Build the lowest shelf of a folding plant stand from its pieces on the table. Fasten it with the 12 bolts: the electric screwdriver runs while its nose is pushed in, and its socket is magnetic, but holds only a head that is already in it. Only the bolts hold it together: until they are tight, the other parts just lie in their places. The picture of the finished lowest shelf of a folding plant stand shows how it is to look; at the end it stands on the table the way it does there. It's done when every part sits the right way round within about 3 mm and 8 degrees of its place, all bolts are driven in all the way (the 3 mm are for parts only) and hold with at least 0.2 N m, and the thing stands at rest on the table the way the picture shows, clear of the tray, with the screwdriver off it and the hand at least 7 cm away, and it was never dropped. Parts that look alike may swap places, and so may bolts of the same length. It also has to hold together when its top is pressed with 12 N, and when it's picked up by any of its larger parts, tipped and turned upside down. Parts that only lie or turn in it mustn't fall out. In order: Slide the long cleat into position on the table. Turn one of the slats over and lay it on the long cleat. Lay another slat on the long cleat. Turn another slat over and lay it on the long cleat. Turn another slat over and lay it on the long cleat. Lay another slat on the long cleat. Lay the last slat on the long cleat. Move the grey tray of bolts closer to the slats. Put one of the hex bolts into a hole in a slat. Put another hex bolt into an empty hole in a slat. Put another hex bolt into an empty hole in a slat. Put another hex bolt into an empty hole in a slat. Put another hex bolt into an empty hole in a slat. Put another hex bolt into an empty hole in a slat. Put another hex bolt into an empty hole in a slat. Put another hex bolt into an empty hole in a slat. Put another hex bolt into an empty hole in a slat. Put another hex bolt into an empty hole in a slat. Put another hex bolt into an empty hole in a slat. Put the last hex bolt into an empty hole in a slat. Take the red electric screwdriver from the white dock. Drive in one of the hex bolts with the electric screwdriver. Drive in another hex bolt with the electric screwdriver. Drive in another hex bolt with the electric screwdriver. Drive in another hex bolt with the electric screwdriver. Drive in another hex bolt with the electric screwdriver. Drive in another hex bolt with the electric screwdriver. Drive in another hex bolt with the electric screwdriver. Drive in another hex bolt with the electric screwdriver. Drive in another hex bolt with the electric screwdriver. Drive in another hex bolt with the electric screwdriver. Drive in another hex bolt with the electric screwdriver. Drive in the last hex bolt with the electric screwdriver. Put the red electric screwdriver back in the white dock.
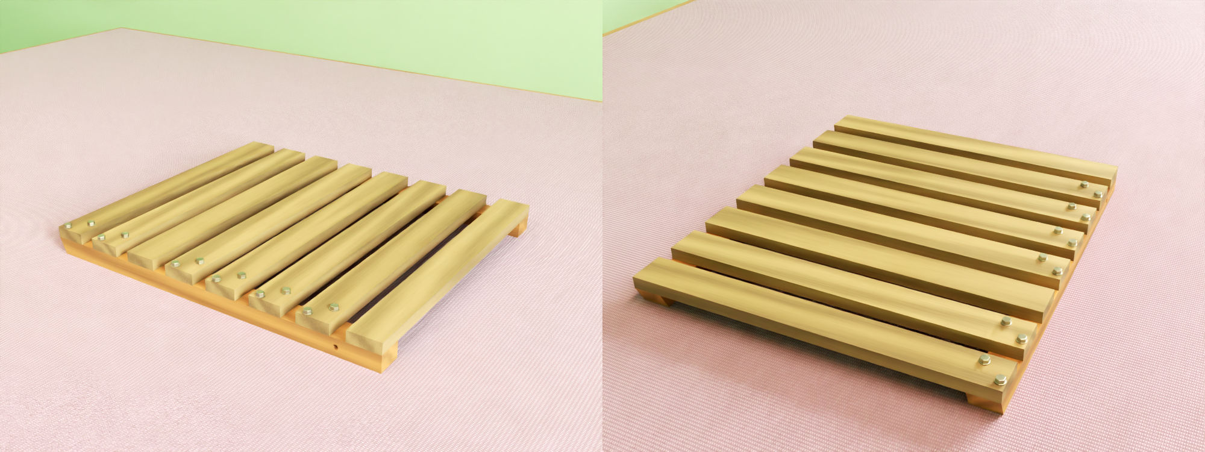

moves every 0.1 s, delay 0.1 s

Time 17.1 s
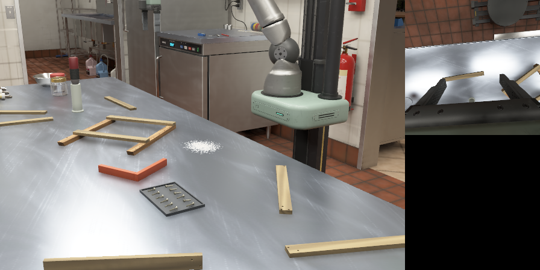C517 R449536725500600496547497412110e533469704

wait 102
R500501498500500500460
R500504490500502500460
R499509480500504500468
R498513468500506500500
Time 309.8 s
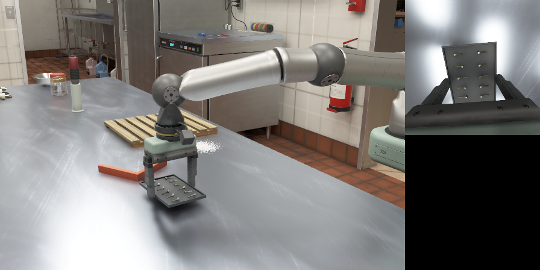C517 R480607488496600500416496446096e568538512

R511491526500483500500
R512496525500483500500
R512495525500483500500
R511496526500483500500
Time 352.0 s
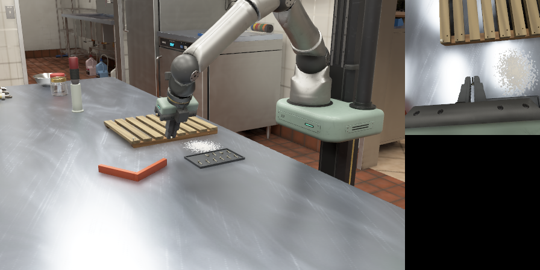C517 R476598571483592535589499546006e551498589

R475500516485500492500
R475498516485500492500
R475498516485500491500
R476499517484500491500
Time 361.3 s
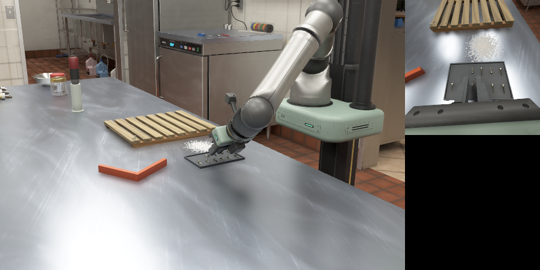C517 R509604555461566565586501551014e581514567

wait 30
R498500502
R495502508
R492503513
R491504514
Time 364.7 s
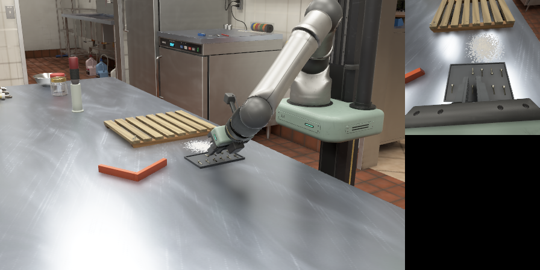C517 R508605557462566565586501551014e581513567

R492505513
R494506510
R496507506
R498507503
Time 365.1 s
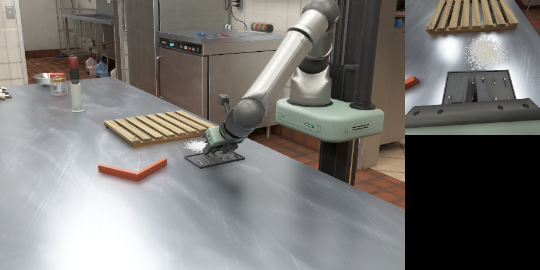C517 R505607562462566565586501551014e579513568

R499505502
hold
hold
R501501500500500500486
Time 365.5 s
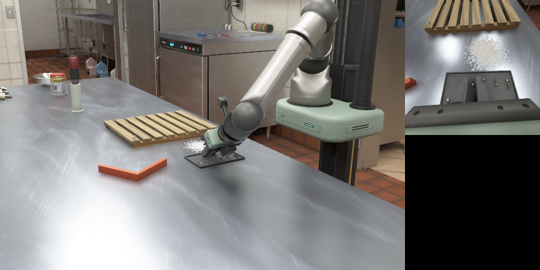C517 R504609563461566565586501551014e578513568

hold
hold
hold
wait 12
R499495500
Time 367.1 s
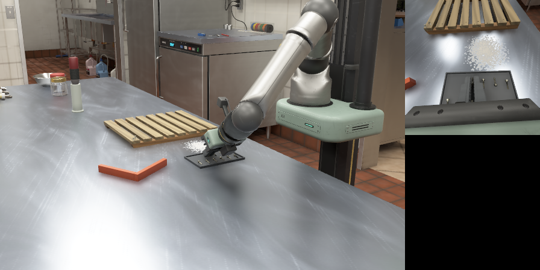C517 R504609563461566565586501551006e579513568

R498487501499501499500
R492482505495501497500
R484480510490500494500
R478482513487501492500
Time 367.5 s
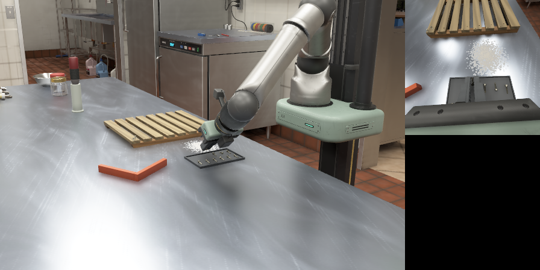C517 R502604564463569563587501550006e577509570

R476486512486501491500e476474526
R476492512486501491500
R476495513485500491500
R475498514485500491500
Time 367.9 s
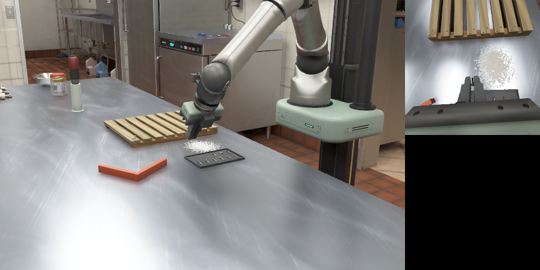C517 R491598570475586545587499549006e567497582

R476500514485501491500
R477501513485501491500
R476500513485501491500
R475500514485501491500
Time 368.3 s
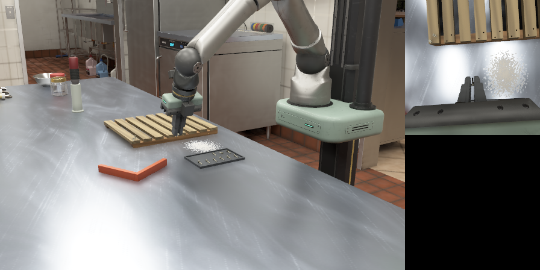C517 R480599577488596525587498548006e553491595

R474499514485500491500
R474499514485500491500
R475500513485501491500
R475501514485501491500
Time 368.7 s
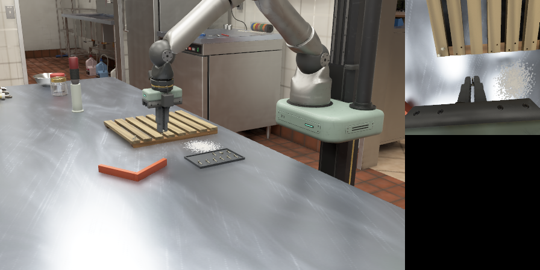C517 R469599583502600502588497548006e539491609

R475501515485501491500
R477502513486501492500
R482503511489500494500
R488505507493500496500
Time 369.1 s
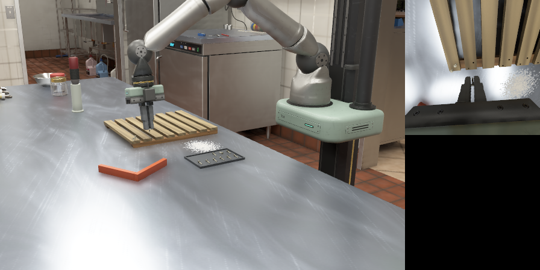C517 R459600588515597481588496548006e525497623

R494508504496501498500
R498508501
hold
hold
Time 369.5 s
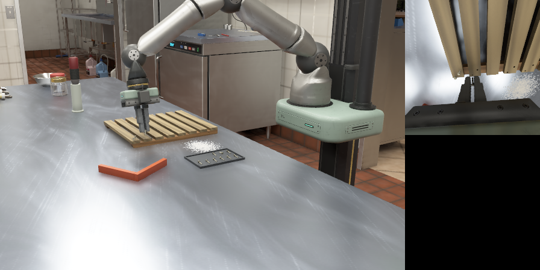C517 R456603590517596476588496548006e521501627

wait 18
R500501500
R500504501
R499505501
R500504500e499502496
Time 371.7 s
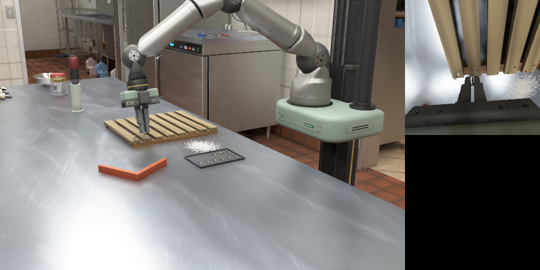C517 R456603590517596476588496548006e520502627

R500503500
R500503500
R500502501
R500501499
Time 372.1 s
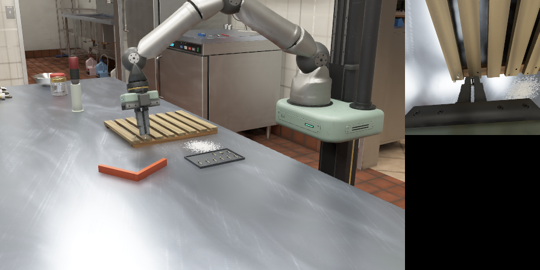C517 R456605590517596476588496548006e520502626

R501501499
R501502499
R500501500498500499500
R500500500493499496500
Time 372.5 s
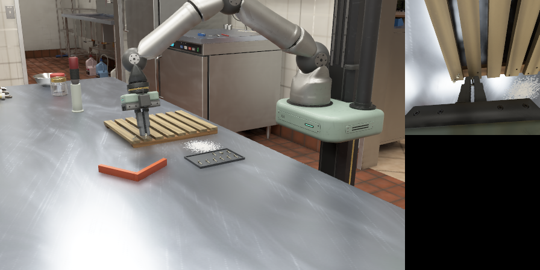C517 R456606590517596476588496548006e520502626

R500500501489500493500
R499501501487500492500
R499501501488500494500
R499501501
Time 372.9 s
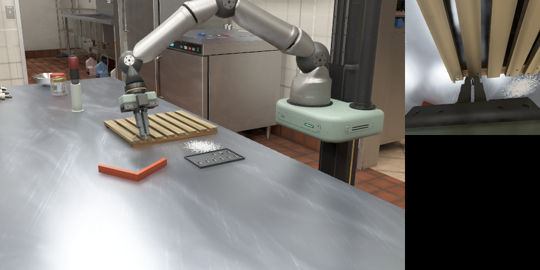C517 R456606590525590463587495549006e516506633

R500501500498500499500
hold
hold
hold
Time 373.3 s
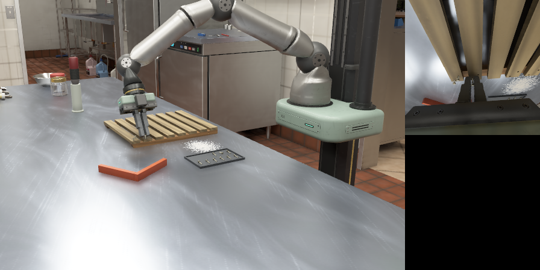C517 R456607590528586458587496549006e514508636

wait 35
R500500500500500500514
R500500500500500500508
R500499500
R500492500
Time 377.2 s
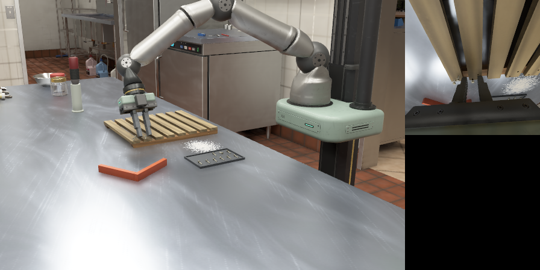C517 R456607590528586458587496549015e514508636

R502485499501500501500
R510484495506500503500
R520489490511500506500
R525496487514500508500
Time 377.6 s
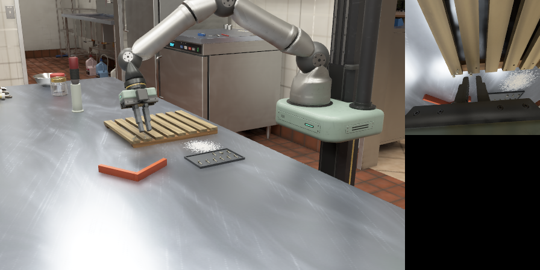C517 R458602589526588461587496549014e517503634

R526502488515500508500
R526504488515500508500
R526503488515500509500
R527502487515500509500
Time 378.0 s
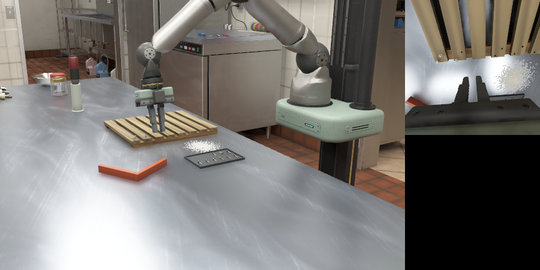C517 R469601584515597481588496548014e529492622

R528503487516500509500
R528503488516500509500
R528502487515500509500e536497463
R528501488515500508500
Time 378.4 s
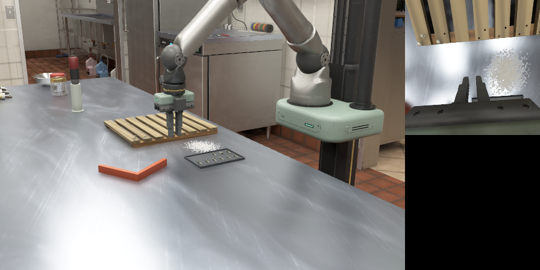C517 R481602578501600504588497547014e544488608

R527501488516500508500
R527500488516501509500
R528500487516500509500
R528499487516500508500
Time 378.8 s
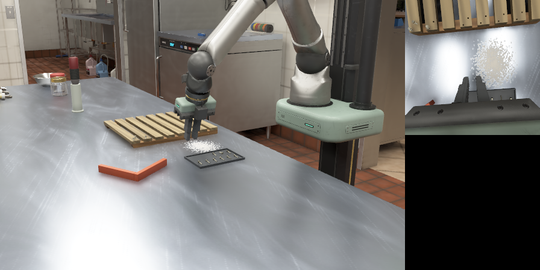C517 R493601573488595527589498546014e559489593

R527499487515500508500
R528500487515500509500
R527502486516500509500
R526507486515500508500
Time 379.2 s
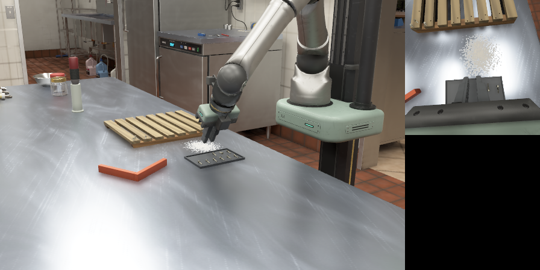C517 R506601567476584548589500546014e573495581

R526510487514500508500
R521510490512501506500
R515508493508501504500
R508504497504500502500
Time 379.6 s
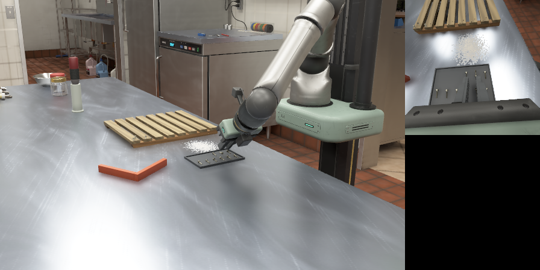C517 R516603562467570563589501545014e584506570

hold
hold
R499501500500500500500
hold
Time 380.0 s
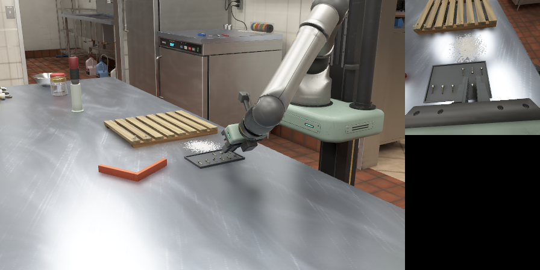C517 R519605560466566567589500545014e585509569

R500500500
hold
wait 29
R499500502
R495502508e502500500
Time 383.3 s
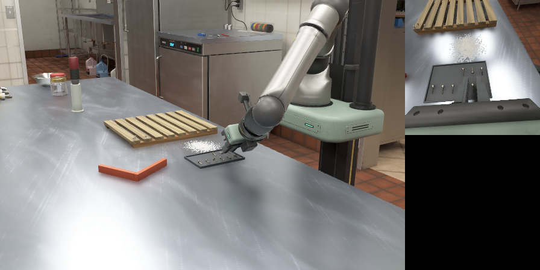C517 R519605560466566567589501545014e585509569

R492503514
R492503515
R493503513
R495506509
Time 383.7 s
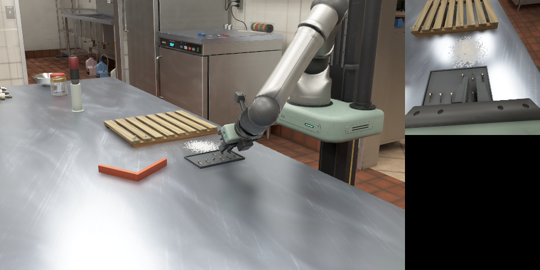C517 R516606565466566567589500545014e585508569

R497507506
R499507503
R500505501
hold
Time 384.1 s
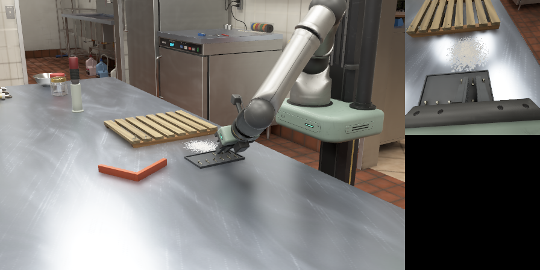C517 R515608568466566567589501545014e584509569

R500501500500499500486
hold
R500501500500500500500
hold
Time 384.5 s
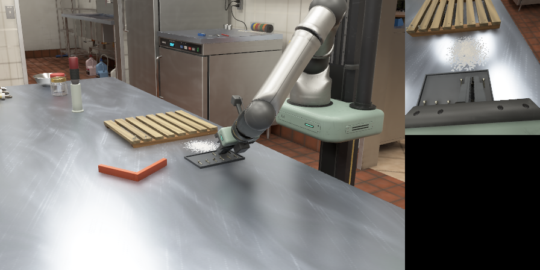C517 R515609568465566567589500546006e584509569

hold
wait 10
R500496500
R499488500499500499500
R492482504496500497500
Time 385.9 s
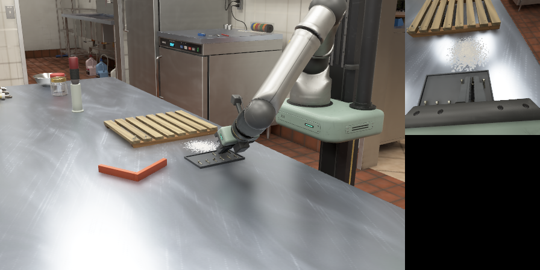C517 R515607568465566567589500546006e584509569

R482481509491500495500
R474483512487500493500
R471487512485500492500
R470493512485500492500
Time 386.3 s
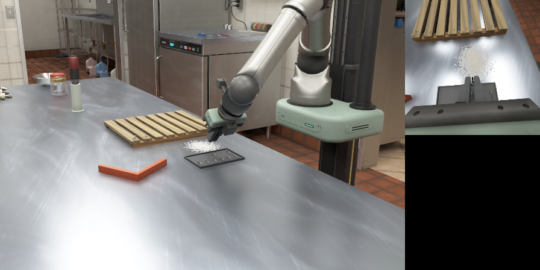C517 R506600572472578556589500546006e578498577

R469497512485500491500
R470498513485500491500
R470499514485500492500
R471499514485500492500
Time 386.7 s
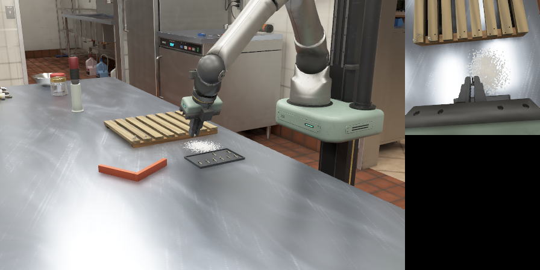C517 R492599578483591537589498546006e563490590

R470499514485500491500
R470498514484500491500
R471499514484500492500
R470499514485500492500
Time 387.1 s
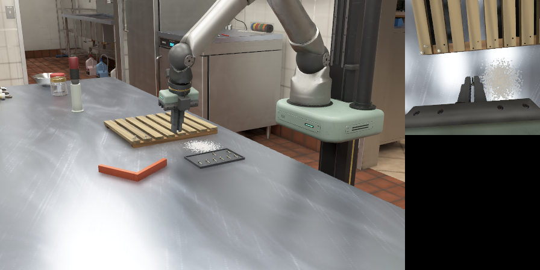C517 R479599584496599514589497546006e548487604

R470500514485500491500e467509530
R470500514485500491500
R470499514485500492500
R472500513486500492500
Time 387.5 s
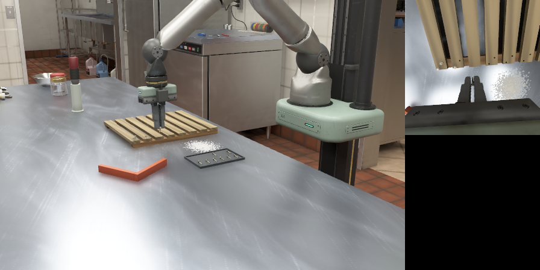C517 R468599590507600495588496547006e534490618

R476501511488500493500
R484505507492500496500
R492509504496500498500
R498509501
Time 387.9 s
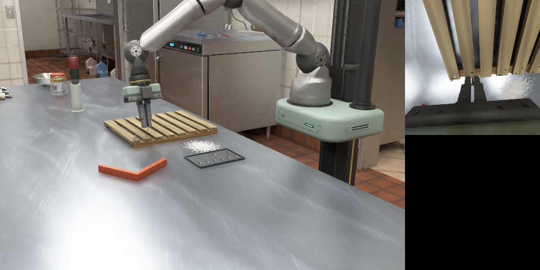C517 R457601595517596477588496548006e522498628

hold
hold
hold
hold
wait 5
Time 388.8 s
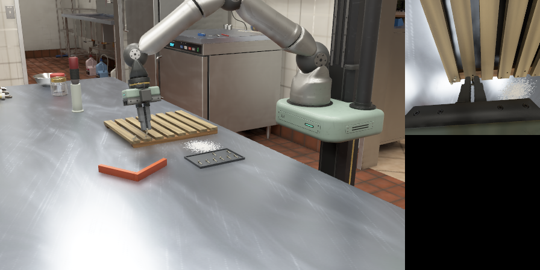C517 R457602595517596477588496548006e521500629

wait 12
R500502500
R501504500
R501505500
R500504500
R500504500
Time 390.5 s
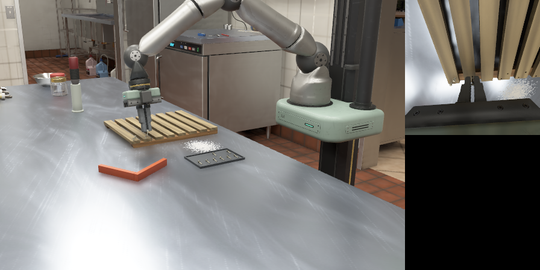C517 R457604595517596477588496548006e521500629

hold
R500502499
hold
R501502499
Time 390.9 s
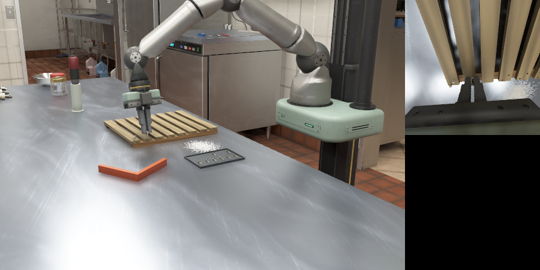C517 R457605595517596477588496548006e520501629

hold
R501502499496500498500
R500502500492500495500
R500501501488500493500
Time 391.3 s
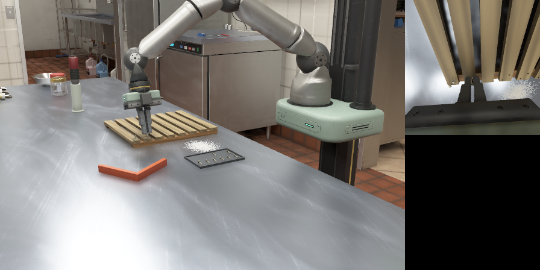C517 R457605594519594473588496548006e520501630

R500501502487500493500
R499501501490500494500
hold
R500501500499500500500
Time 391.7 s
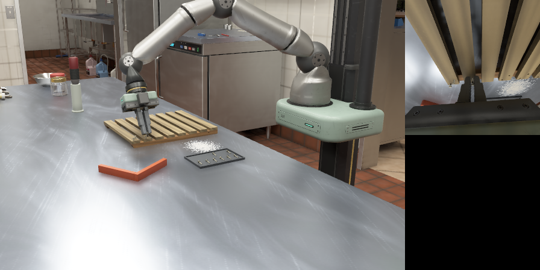C517 R457606595528587459587495549006e515506638

hold
hold
hold
hold
